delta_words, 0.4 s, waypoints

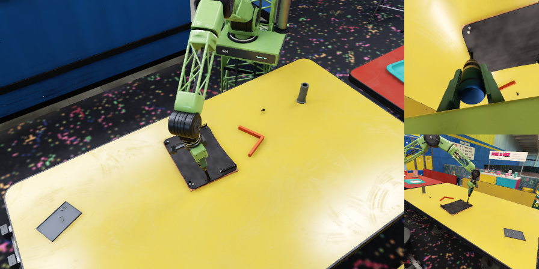R -33 1061 835, 20 98 10, -45 0 89, 36. Base. Camera 1971, -2 73 68, 100 3 0

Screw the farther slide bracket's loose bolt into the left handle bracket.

R left 10 down 4 near 5 tipaway 2 tipright 4 close 36 B500500500
